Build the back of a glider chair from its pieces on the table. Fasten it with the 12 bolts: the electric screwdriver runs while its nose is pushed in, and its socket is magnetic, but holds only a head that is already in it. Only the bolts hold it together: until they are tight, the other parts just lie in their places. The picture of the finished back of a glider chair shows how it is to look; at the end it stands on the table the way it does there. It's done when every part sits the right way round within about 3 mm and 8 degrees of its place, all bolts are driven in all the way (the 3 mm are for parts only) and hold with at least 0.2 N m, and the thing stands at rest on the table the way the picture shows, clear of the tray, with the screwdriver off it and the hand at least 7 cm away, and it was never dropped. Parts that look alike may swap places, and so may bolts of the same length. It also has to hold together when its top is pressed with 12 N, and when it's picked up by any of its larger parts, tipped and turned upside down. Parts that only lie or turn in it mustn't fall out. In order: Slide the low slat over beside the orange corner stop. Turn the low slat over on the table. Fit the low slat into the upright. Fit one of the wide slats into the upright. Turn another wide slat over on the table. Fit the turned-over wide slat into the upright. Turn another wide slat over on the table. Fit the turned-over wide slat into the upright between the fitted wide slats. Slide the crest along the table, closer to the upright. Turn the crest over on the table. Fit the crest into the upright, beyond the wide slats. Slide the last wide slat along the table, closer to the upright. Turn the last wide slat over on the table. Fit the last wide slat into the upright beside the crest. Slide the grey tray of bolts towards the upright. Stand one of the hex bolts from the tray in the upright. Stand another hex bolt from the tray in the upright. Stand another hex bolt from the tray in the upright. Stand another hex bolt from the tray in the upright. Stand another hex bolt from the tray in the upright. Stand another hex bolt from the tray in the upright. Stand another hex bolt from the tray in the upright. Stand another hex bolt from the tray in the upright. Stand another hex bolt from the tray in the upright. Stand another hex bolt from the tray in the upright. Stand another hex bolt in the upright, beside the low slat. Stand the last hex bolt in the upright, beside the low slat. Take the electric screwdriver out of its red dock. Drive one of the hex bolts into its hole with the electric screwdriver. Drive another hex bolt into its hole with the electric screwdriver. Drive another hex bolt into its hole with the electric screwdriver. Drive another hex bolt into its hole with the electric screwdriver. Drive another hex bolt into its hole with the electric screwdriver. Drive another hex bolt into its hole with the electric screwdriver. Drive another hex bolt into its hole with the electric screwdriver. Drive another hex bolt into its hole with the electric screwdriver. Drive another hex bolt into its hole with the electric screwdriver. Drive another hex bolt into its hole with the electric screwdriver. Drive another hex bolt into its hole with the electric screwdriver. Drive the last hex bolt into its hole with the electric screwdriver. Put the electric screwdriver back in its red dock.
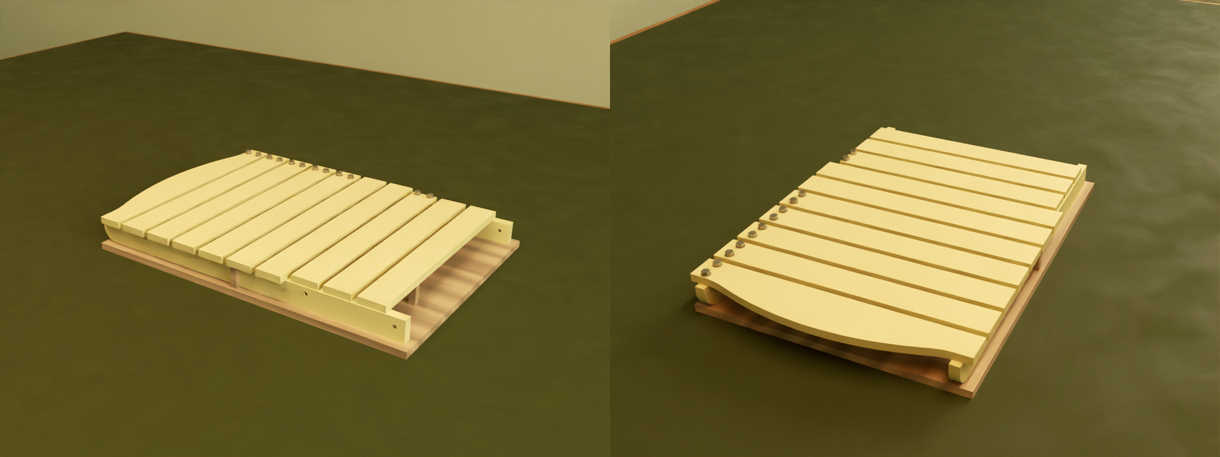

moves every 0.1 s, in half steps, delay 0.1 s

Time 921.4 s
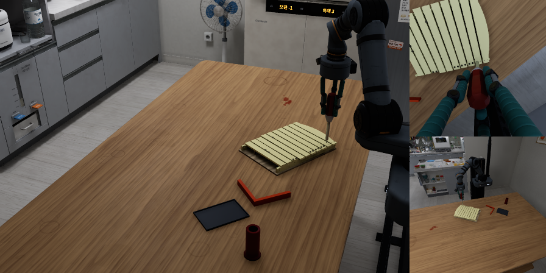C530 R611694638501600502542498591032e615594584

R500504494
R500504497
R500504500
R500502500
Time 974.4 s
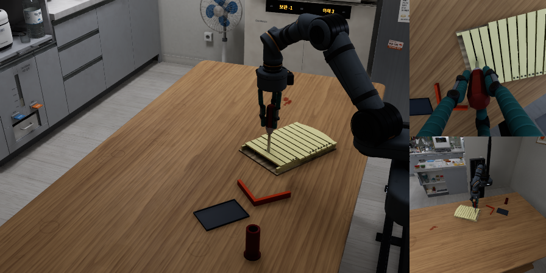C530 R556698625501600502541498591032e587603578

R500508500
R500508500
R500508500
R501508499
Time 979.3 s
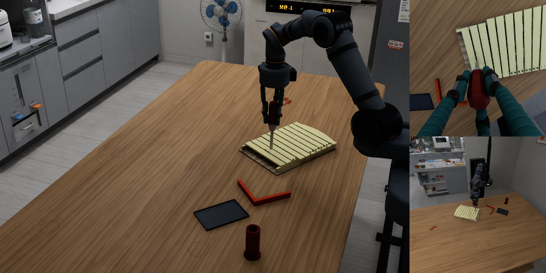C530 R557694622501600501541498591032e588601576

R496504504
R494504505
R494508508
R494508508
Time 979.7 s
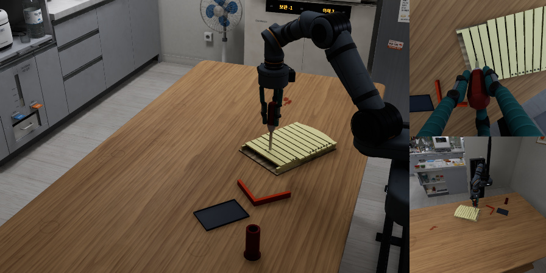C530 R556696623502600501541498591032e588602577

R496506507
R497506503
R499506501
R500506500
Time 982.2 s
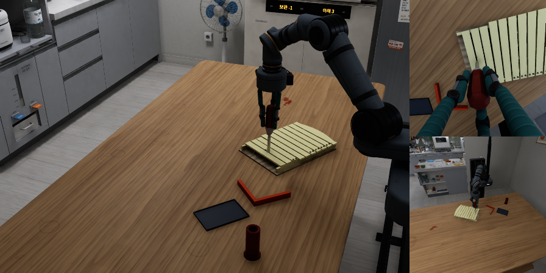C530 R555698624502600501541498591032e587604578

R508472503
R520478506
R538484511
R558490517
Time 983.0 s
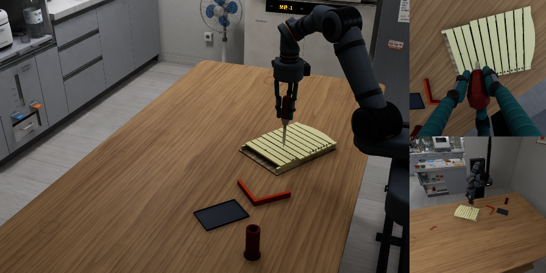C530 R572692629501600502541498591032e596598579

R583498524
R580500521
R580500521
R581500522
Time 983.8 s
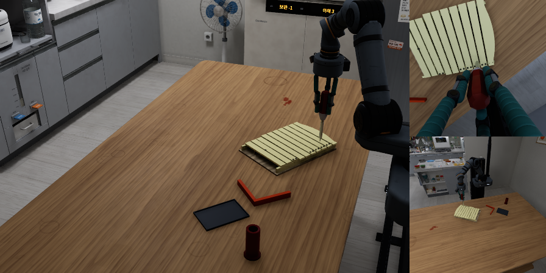C530 R607692639501600501541498591032e614595585

R539504510
R521504505
R507502502
hold
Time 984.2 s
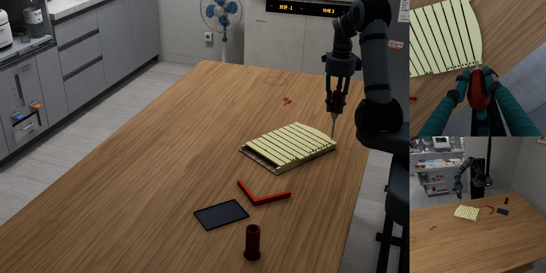C530 R616693642501600501541498591032e618595587

hold
hold
hold
hold
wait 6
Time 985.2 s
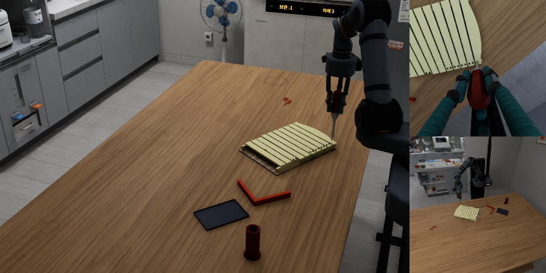C530 R616693642501600501541498591032e618595587

hold
hold
hold
hold
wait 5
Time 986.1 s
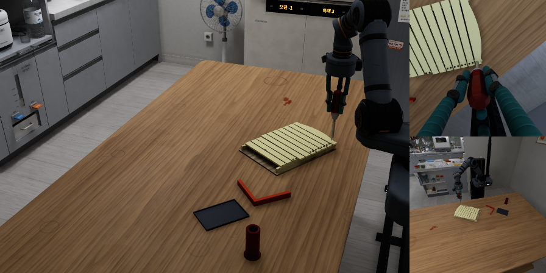C530 R616693642501600501541498591032e618595587

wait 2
R500500497
R500502494
R500504494
R499504496
R499504496
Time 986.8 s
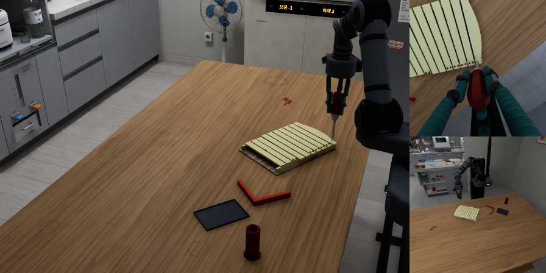C530 R616694641501600501541498591032e618595587

R500502497
R501502499
R503504500
hold
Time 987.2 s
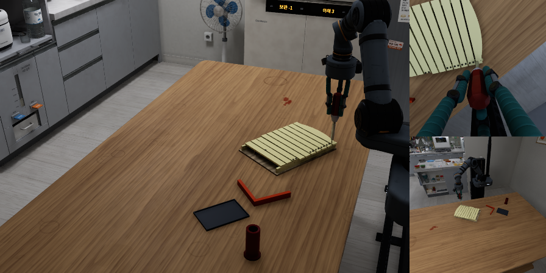C530 R616695640501600501541498591032e618595587

R499502499
R499502499
R499502499
R499502499
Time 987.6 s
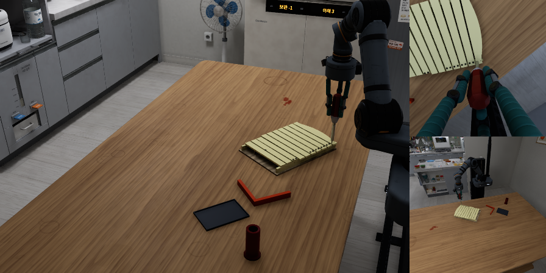C530 R616696640502600501541498591032e618595587

R499504499
R500504500
R500502500
R500502500
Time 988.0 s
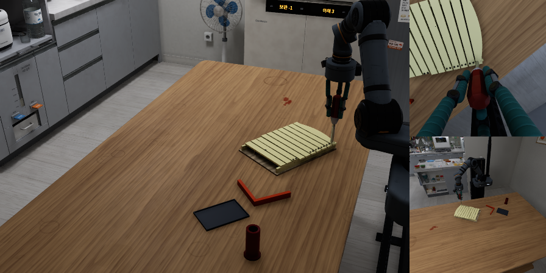C530 R616697640501600501541498591032e618596587

R500498500
hold
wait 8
R500496500
hold
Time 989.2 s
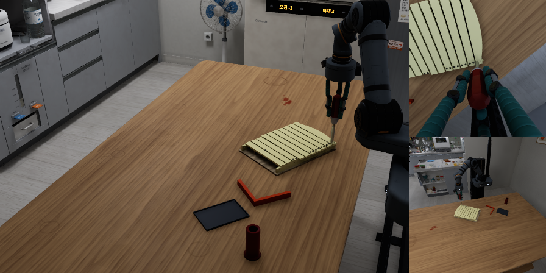C530 R616697640501600501541498591032e618596587

R501496499
hold
hold
R500500500
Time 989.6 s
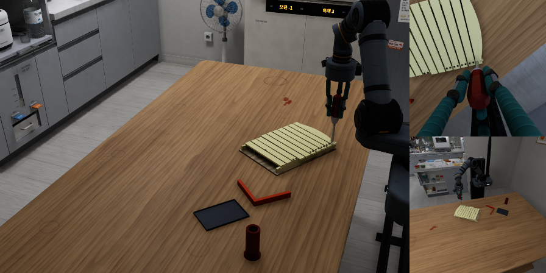C530 R616697640501600501541498591032e618595587

R500502500
R500504500
hold
R500498500
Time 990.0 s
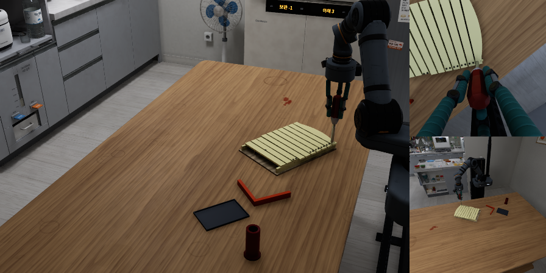C530 R616698640501600501541498591032e618596587

hold
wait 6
R500500500
R500506500
R499512499
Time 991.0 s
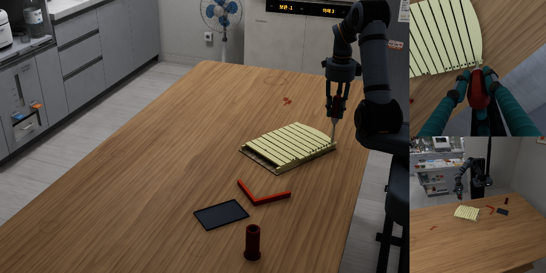C530 R616698640501600501541498591032e618596587

R499512499
R499510501
R499510501
R500510500
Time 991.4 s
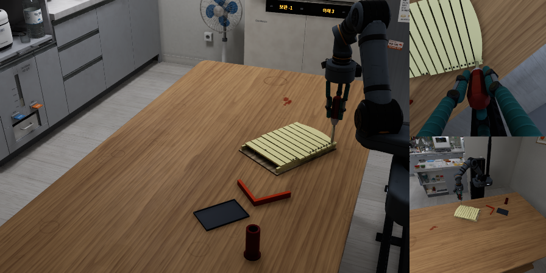C530 R616699640502600502541498591032e618596588

R500512500
hold
hold
hold
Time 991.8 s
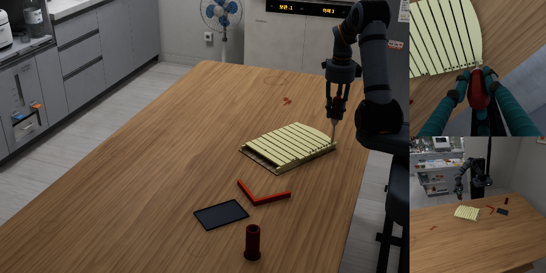C530 R616699640501600502541498591032e618596588

R500514500
hold
hold
R497512500500500500500
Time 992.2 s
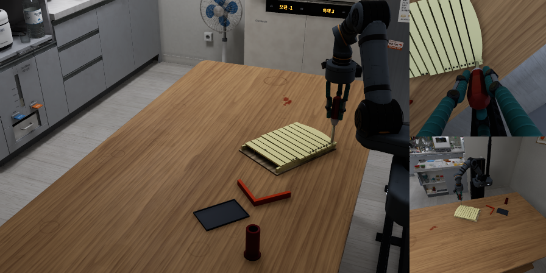C530 R616699640501600502541498591032e618596588

hold
hold
R499514501
hold
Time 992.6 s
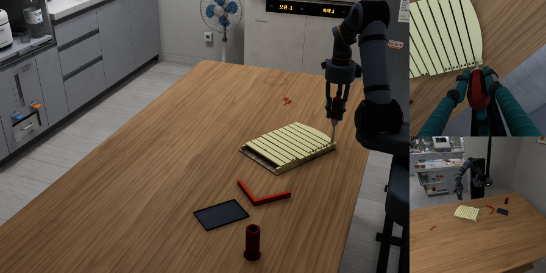C530 R616699640502600502541498591032e618596588

hold
hold
hold
hold
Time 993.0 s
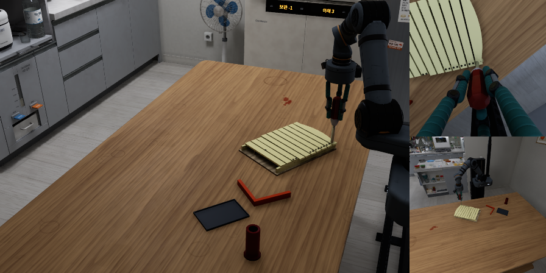C530 R616699640502600501541498591032e618596588

hold
hold
hold
hold
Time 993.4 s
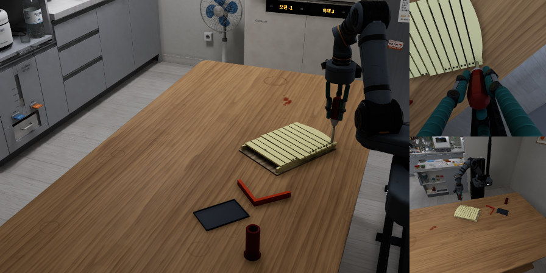C530 R616699640501600501541498591032e618596588

hold
hold
R500512500
R500514500
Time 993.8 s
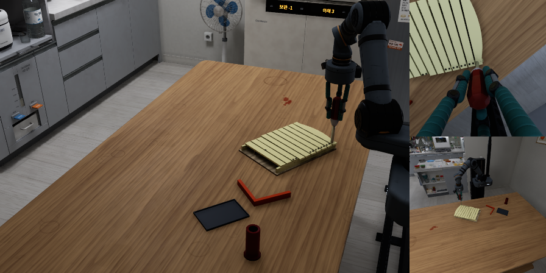C530 R616699640501600501541498591032e618596588

hold
hold
hold
hold
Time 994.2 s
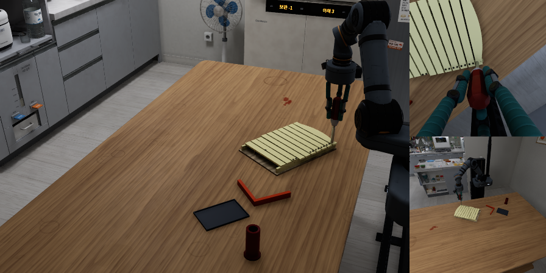C530 R616699640501600502541498591032e618596588

hold
hold
hold
R497514500
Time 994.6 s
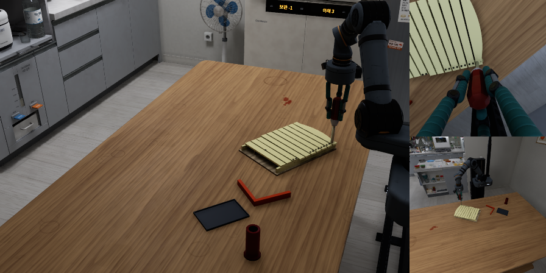C530 R616700640501600502541498591032e618596588

hold
hold
hold
hold
